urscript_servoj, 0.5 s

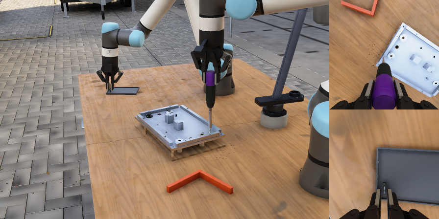R joints -31 18 122 144 89 -104, 565 -559 801, 9 -3 -100, -95 29 -9, 9. L joints 30 -18 117 100 89 75, 300 122 1020, -1 -2 -100, 71 -71 1, 31. Camera 708 1236 1393, -21 -90 -38, -97 24 -4
servoj([-0.5375, 0.3072, 2.1218, 2.5120, 1.5487, -1.8083]) # right
rq_move(228) # right
servoj([0.5227, -0.3070, 2.0503, 1.7404, 1.5540, 1.3062]) # left
rq_move(162) # left

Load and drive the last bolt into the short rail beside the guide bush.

servoj([-0.5374, 0.3264, 2.1280, 2.5390, 1.5488, -1.8065]) # right
rq_move(226) # right
servoj([0.5232, -0.3025, 2.0686, 1.7626, 1.5546, 1.3065]) # left
rq_move(255) # left
